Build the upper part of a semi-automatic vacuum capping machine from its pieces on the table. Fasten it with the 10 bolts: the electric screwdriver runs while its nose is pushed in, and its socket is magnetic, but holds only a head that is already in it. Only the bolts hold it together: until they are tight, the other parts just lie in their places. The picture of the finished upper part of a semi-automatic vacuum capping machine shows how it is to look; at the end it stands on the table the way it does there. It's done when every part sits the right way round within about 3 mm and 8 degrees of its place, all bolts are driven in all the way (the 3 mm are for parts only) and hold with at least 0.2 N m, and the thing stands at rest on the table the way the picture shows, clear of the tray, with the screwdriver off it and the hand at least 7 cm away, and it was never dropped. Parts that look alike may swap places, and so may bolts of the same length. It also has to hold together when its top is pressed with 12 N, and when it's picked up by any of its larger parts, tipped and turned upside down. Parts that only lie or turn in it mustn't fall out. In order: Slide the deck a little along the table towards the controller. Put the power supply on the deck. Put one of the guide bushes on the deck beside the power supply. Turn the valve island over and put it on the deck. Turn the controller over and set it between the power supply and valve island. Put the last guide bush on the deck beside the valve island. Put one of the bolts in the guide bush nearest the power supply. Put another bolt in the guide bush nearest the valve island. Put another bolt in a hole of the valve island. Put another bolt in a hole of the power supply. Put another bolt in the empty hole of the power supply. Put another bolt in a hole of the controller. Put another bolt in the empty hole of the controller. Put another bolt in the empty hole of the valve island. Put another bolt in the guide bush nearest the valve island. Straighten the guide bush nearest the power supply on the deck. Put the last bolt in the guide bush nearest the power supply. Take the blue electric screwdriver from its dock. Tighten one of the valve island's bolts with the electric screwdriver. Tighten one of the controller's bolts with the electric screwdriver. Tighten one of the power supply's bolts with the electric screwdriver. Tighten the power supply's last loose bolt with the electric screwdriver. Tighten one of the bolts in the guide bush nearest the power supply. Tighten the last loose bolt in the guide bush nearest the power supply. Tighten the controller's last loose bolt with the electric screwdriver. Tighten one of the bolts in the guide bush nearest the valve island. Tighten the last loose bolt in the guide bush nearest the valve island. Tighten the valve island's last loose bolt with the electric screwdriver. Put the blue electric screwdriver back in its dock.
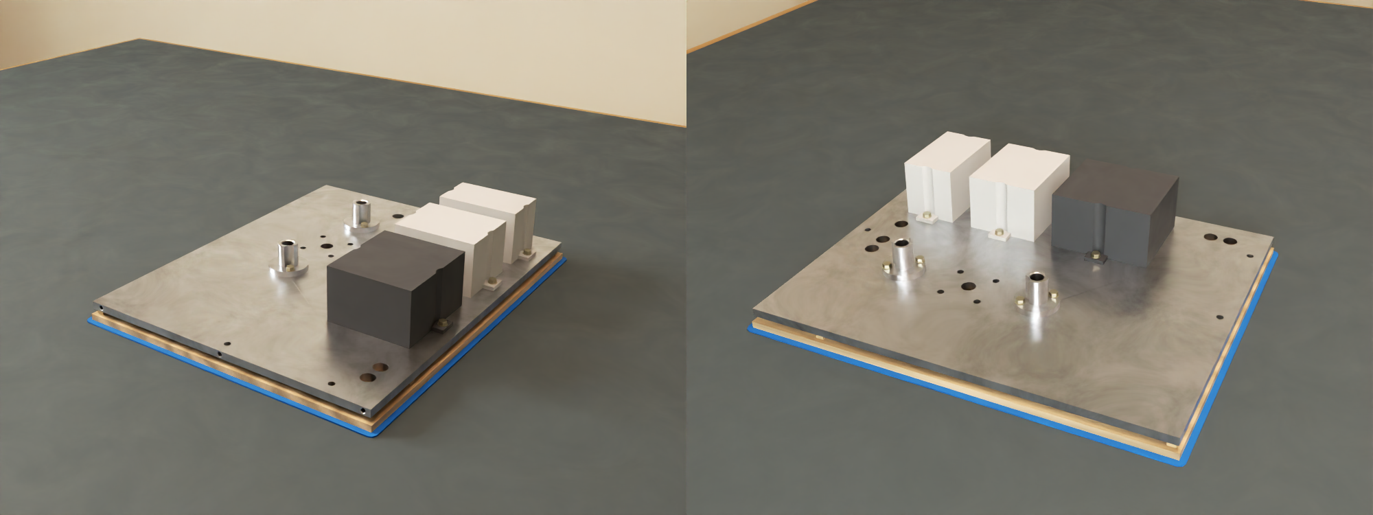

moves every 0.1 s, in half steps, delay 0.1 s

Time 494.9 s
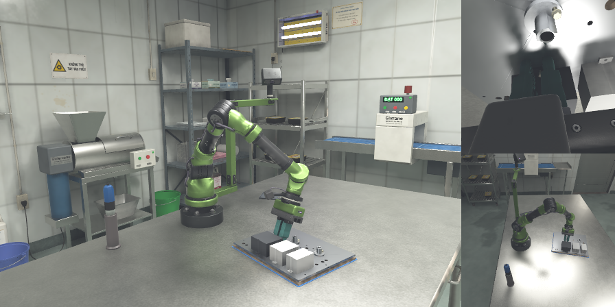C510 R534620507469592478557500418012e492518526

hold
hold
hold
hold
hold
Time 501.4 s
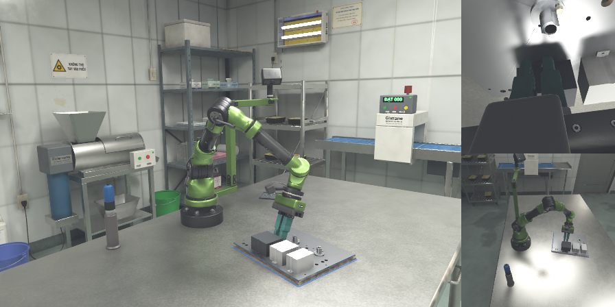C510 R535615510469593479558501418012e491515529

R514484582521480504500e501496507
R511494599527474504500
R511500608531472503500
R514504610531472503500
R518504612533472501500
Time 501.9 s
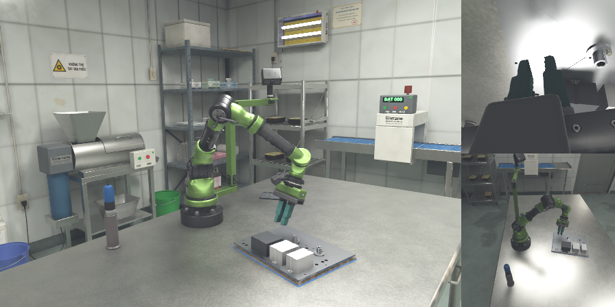C510 R539611532469595492572518433016e493514531

R521502612531472500503e528524489
R522502610530472499500
R522500610530472499500
R522500610531472497495
R520500610530474496500
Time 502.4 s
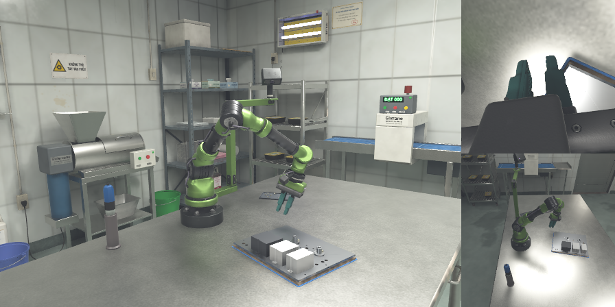C510 R545612562468594510586533462019e501519529

R510502609528474494500e538534496
R498502609530474493504
R486502610530476493514
R477500610530474490500
R474500610530474490500
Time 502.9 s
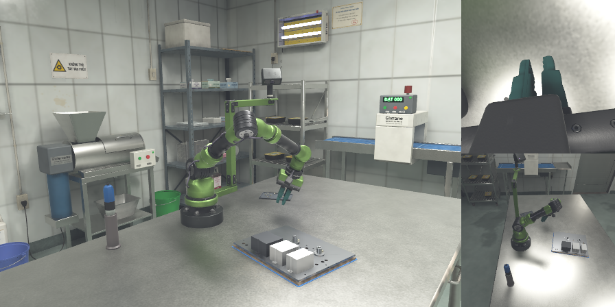C510 R546612591469591527594534493013e511527529

R476500609530476490500e538540504
R481500609531476489494
R486500610531474486500
R490500612531474486500
R494502610533476485500
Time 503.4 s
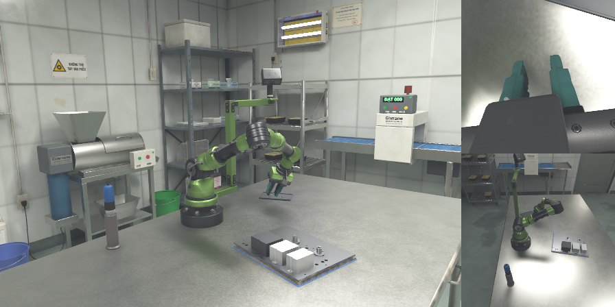C510 R541612621469585543595522524028e522537532

R498506600530480485500
R500510585525482486500
R498516561517486489500
R500522537510494493500
R501520518506498497500
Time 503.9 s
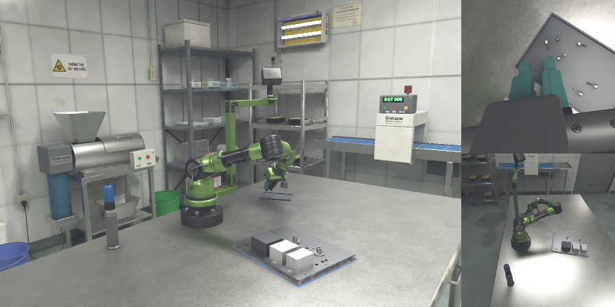C510 R540614645470577556590503545014e534548542

R501512507
R500504500501500499500
R501502499
hold
hold
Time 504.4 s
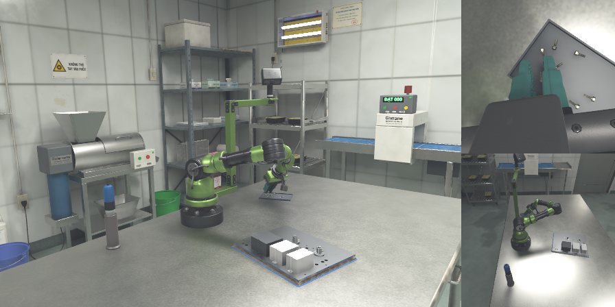C510 R540617648470576558589500545014e535550543

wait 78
R499502499501500501500
R499504499507500504500
R500508497516500507500
R500512497521500510500
R500514497521500513500e494574469
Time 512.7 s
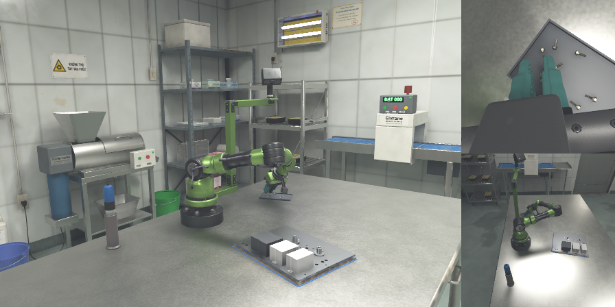C510 R540618647468572562589500546014e535555540

R500514497518500510500
R501512499511500506500
R501508499
R500504500
R500502500
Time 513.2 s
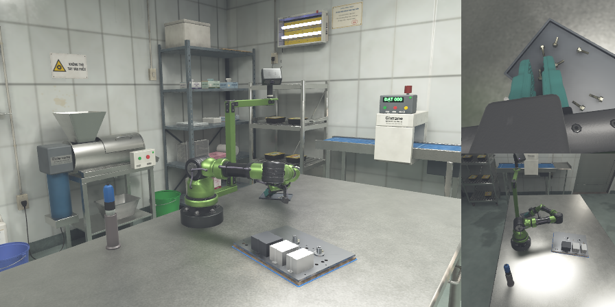C510 R540621647464560571589500545014e534568535

R500502500500498500486
hold
hold
hold
hold
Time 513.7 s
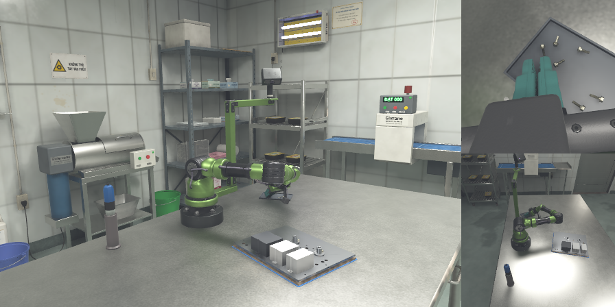C510 R540622647463560571589500546006e534568535

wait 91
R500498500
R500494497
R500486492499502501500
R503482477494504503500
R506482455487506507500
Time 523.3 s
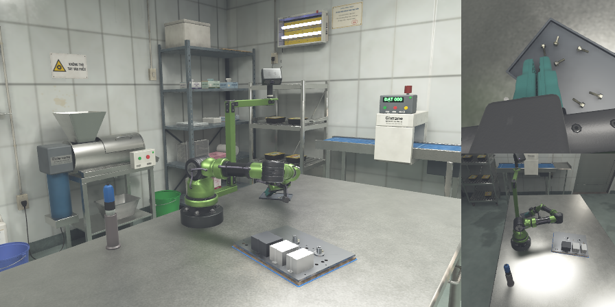C510 R540620645464561571589501545006e533567535

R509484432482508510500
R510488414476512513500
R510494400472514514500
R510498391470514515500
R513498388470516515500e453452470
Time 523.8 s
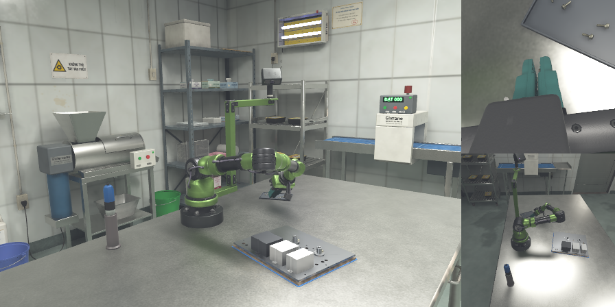C510 R543616624464570561592518534007e525555526

R513498388469516514500
R513498388467516513500
R514498387467518513500
R514496387469520511500e462456493
R513496388469520508500
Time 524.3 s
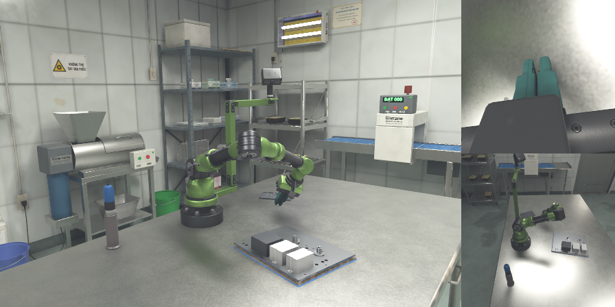C510 R546616594463581546593536510006e513541521

R513496388469518508500
R514498387469518508500
R517496387467520507500
R516496385467522507500e483474508
R513498385469522506500
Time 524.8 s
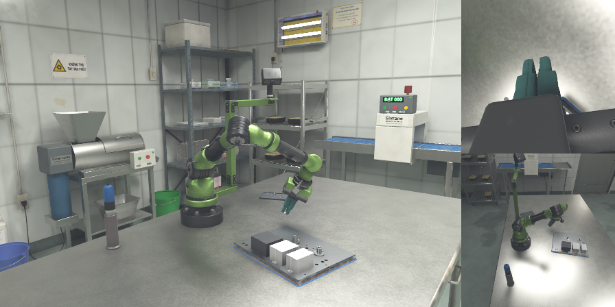C510 R549614567464588531590542485006e505531521

R513498388470522504500
R514496390469520503500
R514494387467520501500
R513494388467522501500e500496503
R513496388469524500500
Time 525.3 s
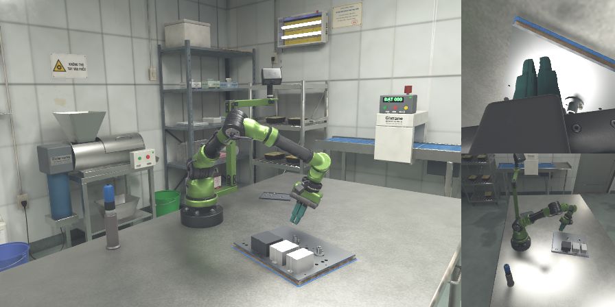C510 R552613537465593513582537456006e502526524

R513498388470522499500
R513496388470522499500
R514494387469522497500
R516494388470522496500
R514496393472522494500
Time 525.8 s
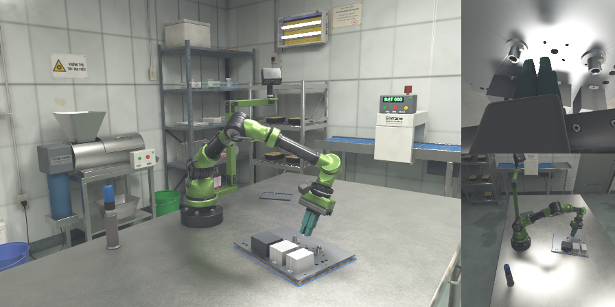C510 R555612504466594492569519430006e504528524

R512500401475520494500
R507508417477514494500e510528487
R499520439484510496500
R494528460490506499500
R493528479
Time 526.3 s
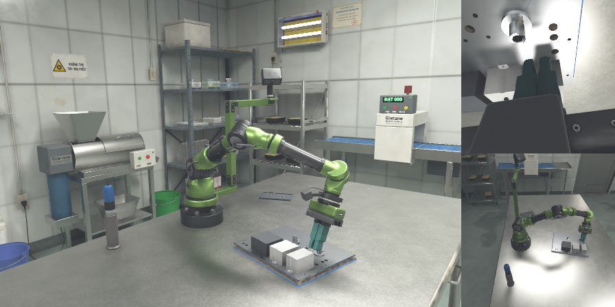C510 R556614482468592480558502418006e507534521

R494522491499500499500
R494514497
hold
hold
hold
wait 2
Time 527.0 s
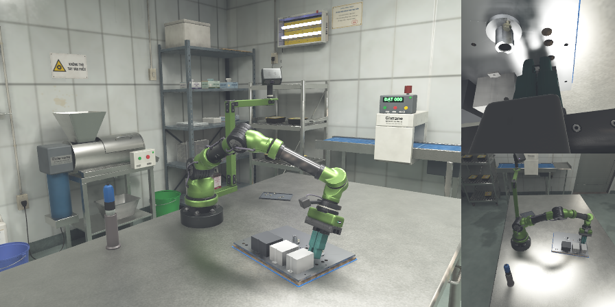C510 R555618480468592479557501418006e507536519

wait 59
R499500499
R497502497
R496502496
R492504494
R492504494
R496504496
R499504499
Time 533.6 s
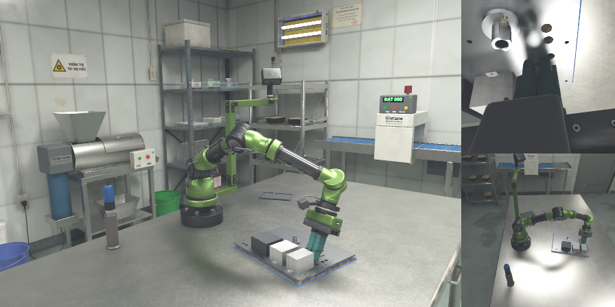C510 R554618479468592479557501418006e506536519

R500504500
hold
R501502501
hold
hold
R499500499
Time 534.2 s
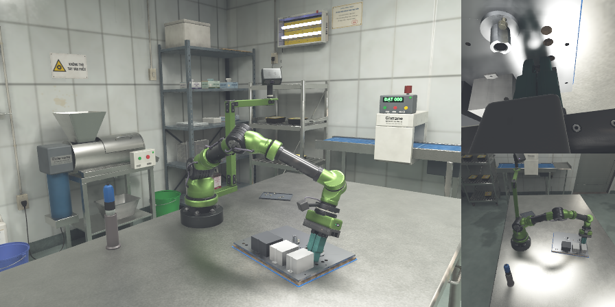C510 R554619479468592479557501418006e506536519

hold
R499502499
R500504500
R500506500
hold
hold
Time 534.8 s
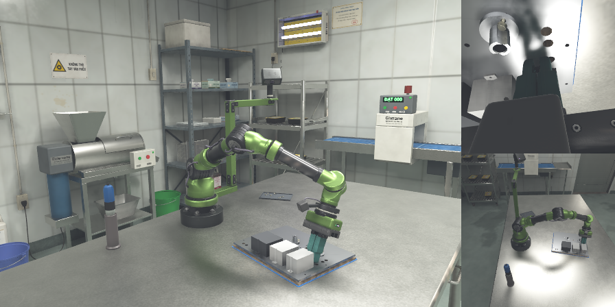C510 R554620479468592479557501418006e506537519

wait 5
R500502500500500500514
R500502500500500500506
hold
R500502500
hold
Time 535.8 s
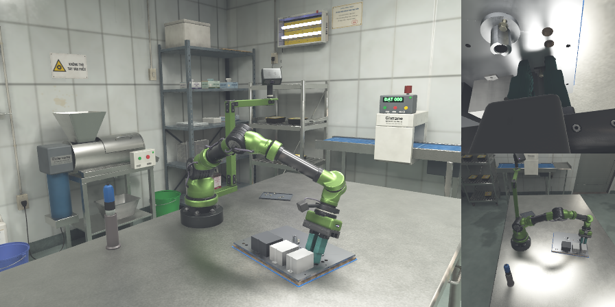C510 R554620479468592479557501418019e506536519

hold
hold
hold
hold
hold
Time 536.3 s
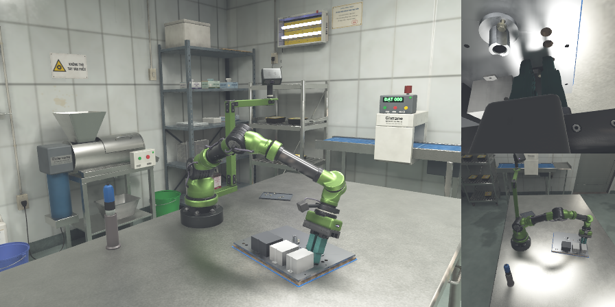C510 R554620479468592479557501418012e506536518

hold
hold
hold
hold
hold
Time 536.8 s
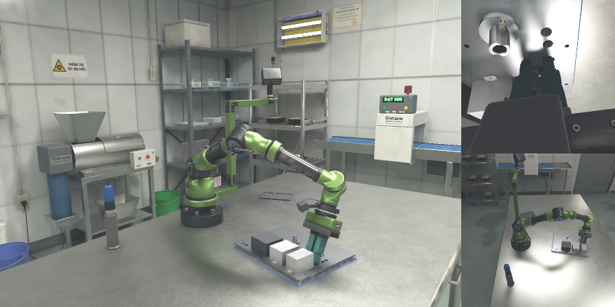C510 R554620479468592479557501418012e506536518

hold
hold
hold
hold
hold
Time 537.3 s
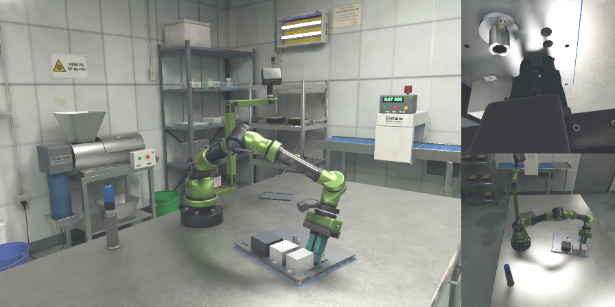C510 R554620479468592478557501418012e506536518

hold
hold
hold
hold
hold
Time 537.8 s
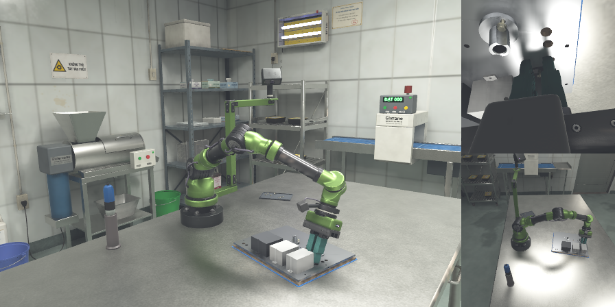C510 R554620479468592478557501418012e506536518

hold
hold
hold
hold
hold
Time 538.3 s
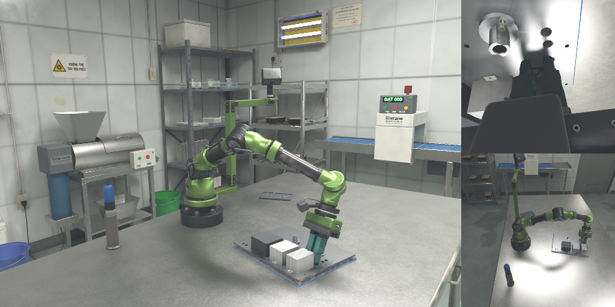C510 R554620479468592478557501418012e506536518

hold
hold
hold
hold
hold
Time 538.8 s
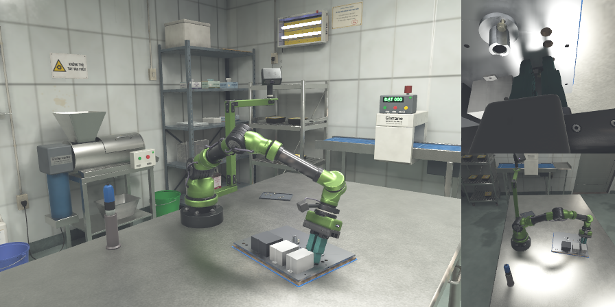C510 R554620479468592478557501418012e506536518

hold
hold
hold
hold
hold
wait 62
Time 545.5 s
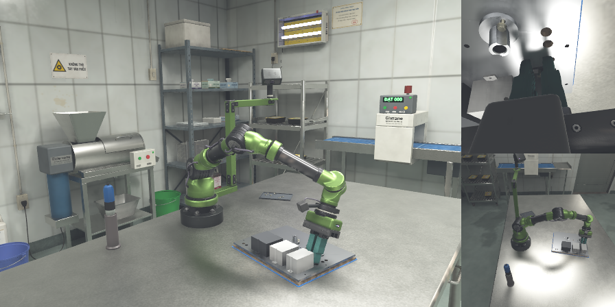C510 R554620479468592478557501418012e506536518

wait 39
R497500500
R496498499
R500492500
R504484501
R508474511501498501500
R511466523503494503503
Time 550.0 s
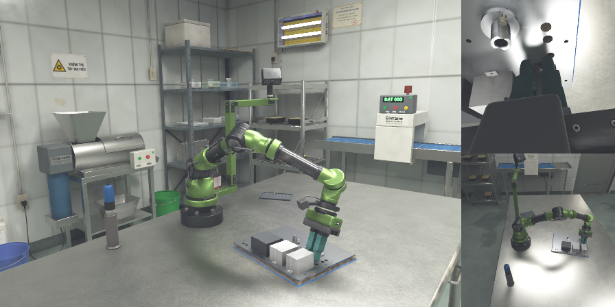C510 R554618479468592479557501418012e506536519

R510468541506488506503
R505474562511480509503e499476516
R501486583517472511496
R497494596521466513500
R495498606523462514500
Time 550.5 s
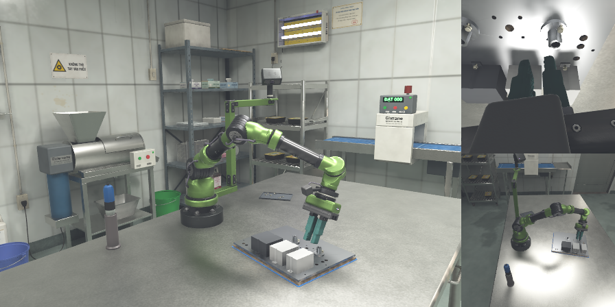C510 R556611495465592482570513430015e506530523

R495500609524460516505
R497500610525460514500e510490516
R495502612527462513500
R497502610527462513500
R497500610527462513500
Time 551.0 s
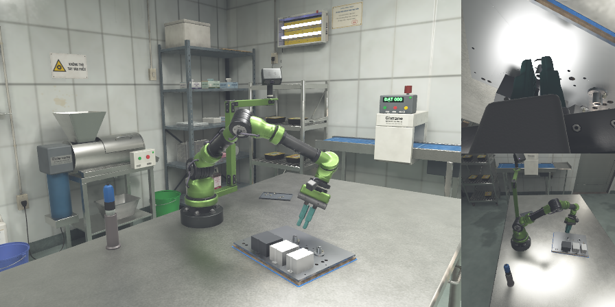C510 R555611521460591488586533461010e508525528

R497500610528462511500
R494502610528462511500e523510514
R495502612530462510500
R497500610528464509500
R497500610528464509500
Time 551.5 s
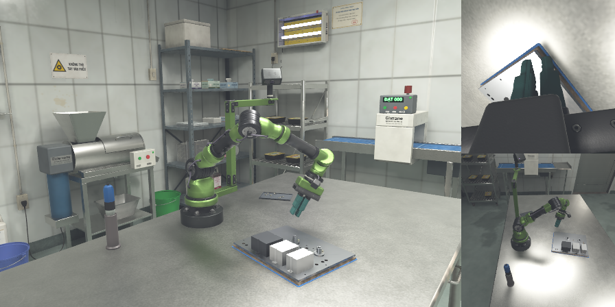C510 R554612554453588496588547508010e514526533

R497502610531464509500e535524518
R495502612533464507500
R497500610531464506500
R497500610531464506500
R495500609531464506500e542538531
